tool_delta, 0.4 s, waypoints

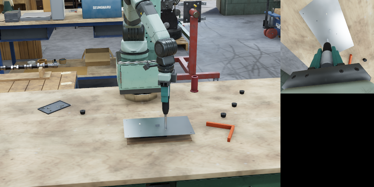R 98 642 1522, 0 100 0, 25 0 97, 31. Camera 838, -1 38 93, 100 2 0

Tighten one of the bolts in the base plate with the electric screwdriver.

R500500499500500500490
